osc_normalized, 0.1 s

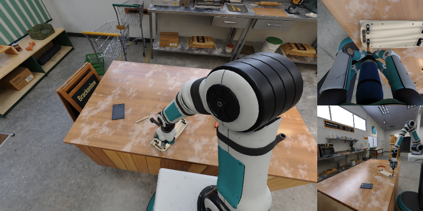R 364 208 147, 5 -1 -100, 8 -100 1, 27, tips 0 -27 146, 21 -7 146, 11 15 145, -12 16 146, -24 -8 146. Base. Camera 15 199 900, 62 9 -78, 15 -99 0

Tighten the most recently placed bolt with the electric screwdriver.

[0.000, 0.000, 0.000, 0.000, 0.000, 0.000, 0.84, 0.000, 0.000, 0.000, 0.000, 0.000, 0.000, 0.000, 0.000, 0.000, 0.000, 0.000, 0.000, 0.000, 0.000, 0.000, 0.000, 0.000, 0.000]
